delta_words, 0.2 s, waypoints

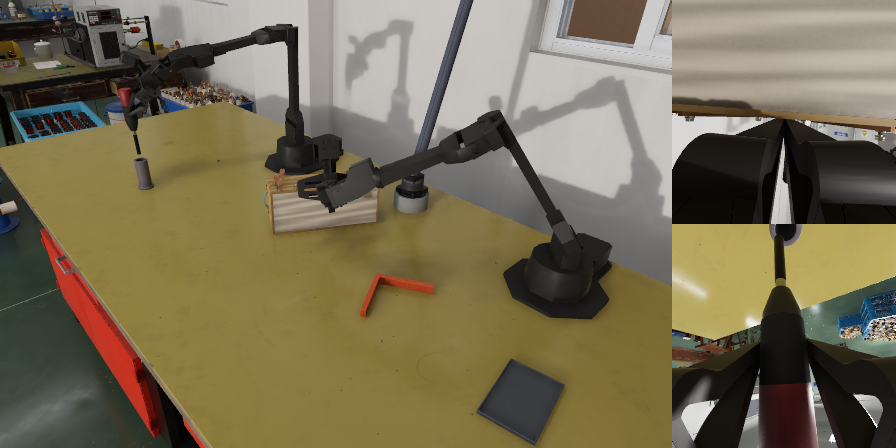R -597 425 1371, -72 67 -17, 23 0 -97, 35. L -24 529 1117, -14 31 94, -99 1 -15, 0. Camera 664, 0 50 86, 100 -1 0

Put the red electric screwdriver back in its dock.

R right 0 tipaway 0 close 10
